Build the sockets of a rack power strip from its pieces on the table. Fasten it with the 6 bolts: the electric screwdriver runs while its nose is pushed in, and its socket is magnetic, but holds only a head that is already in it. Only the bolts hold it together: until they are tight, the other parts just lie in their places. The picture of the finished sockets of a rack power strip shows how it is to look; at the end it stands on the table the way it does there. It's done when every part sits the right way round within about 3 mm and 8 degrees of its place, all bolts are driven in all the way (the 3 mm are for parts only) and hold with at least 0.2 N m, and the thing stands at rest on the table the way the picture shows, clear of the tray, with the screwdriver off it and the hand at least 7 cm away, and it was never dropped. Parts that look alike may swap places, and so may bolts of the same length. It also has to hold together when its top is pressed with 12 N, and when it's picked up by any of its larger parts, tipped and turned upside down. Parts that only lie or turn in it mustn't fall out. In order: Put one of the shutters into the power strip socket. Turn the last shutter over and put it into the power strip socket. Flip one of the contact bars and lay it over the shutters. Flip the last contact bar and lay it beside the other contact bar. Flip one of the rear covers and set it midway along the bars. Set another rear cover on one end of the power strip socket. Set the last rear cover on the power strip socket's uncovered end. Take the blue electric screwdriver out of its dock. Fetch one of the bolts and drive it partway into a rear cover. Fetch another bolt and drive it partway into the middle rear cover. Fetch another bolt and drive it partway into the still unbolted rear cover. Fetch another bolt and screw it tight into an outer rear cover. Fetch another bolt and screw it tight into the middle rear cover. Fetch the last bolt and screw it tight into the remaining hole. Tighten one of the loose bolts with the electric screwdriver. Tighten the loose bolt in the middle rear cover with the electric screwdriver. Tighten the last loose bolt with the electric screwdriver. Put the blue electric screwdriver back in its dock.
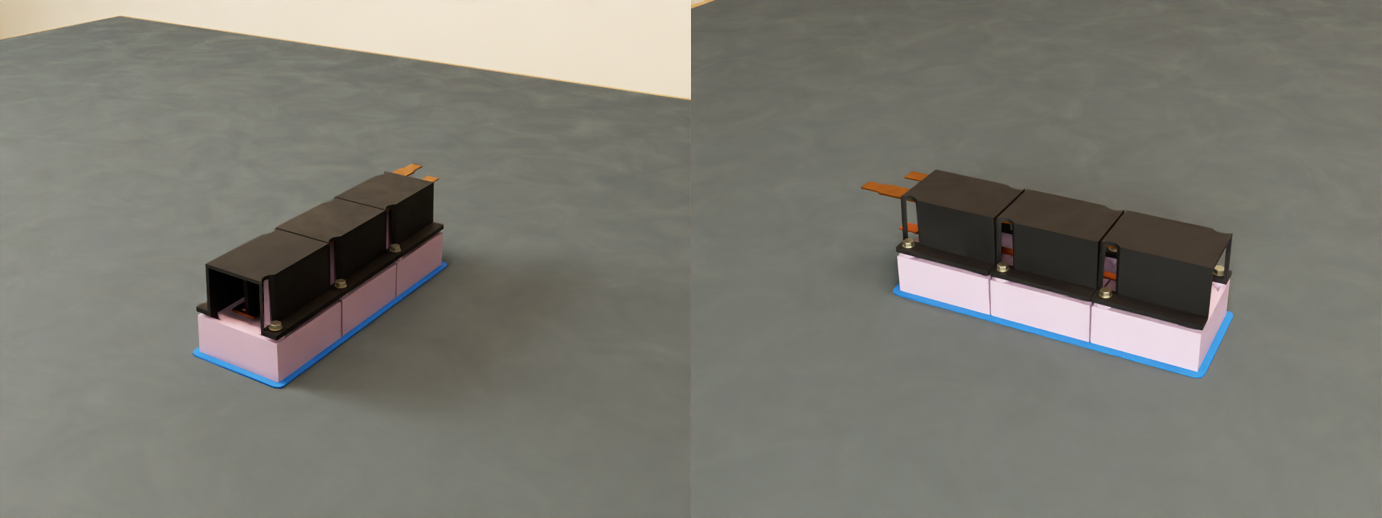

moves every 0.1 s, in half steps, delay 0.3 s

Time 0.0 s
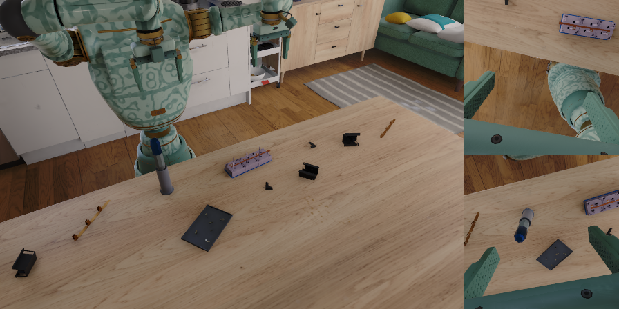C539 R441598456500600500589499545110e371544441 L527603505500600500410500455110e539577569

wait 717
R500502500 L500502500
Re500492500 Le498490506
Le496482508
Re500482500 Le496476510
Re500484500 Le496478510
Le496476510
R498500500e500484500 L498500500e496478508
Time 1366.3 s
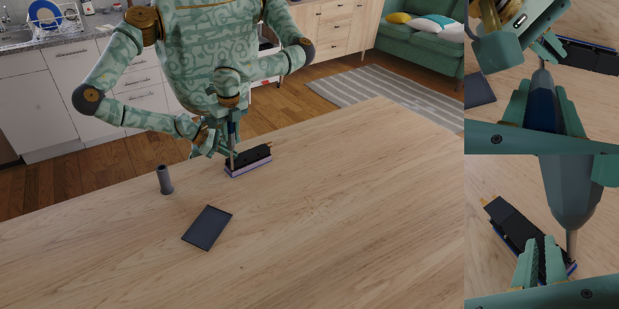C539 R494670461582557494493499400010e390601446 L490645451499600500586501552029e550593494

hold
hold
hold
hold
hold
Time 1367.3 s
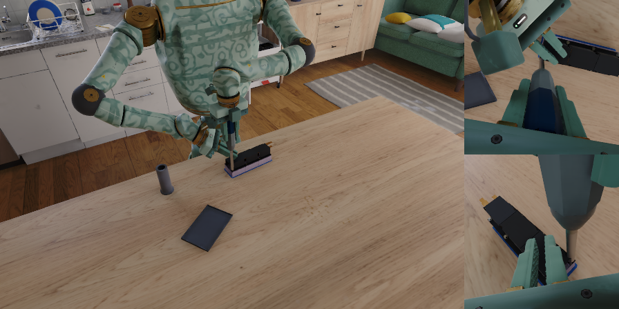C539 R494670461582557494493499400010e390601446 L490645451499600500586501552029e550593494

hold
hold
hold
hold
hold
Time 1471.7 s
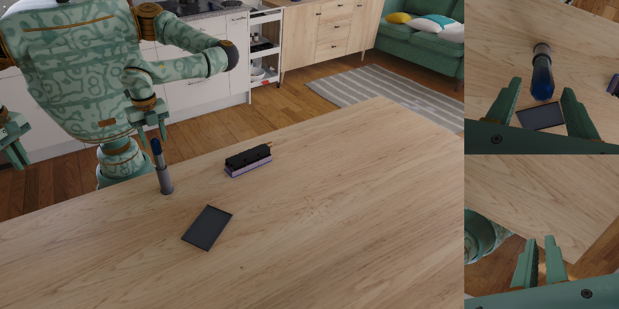C539 R359621397500600500469500405010e294535404 L432634435499600500585501552050e489586483

hold
hold
hold
hold
hold
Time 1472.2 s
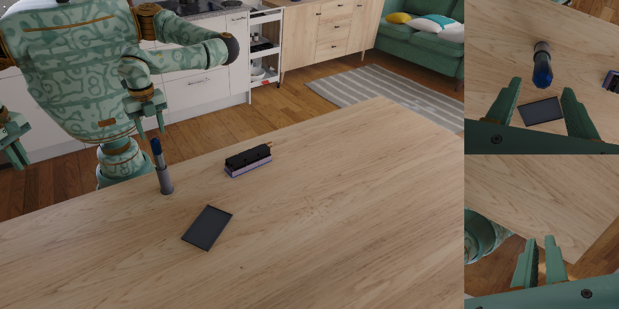C539 R359621397500600500469500405010e294535404 L432629435499600500585501552050e489582482

hold
hold
hold
hold
hold
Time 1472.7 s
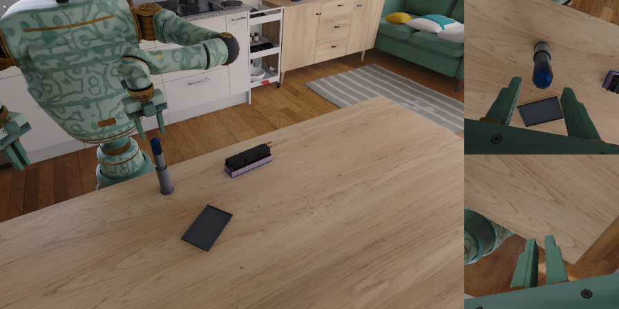C539 R359621397500600500469500405010e294535404 L432629435499600500585501552050e489582482

done
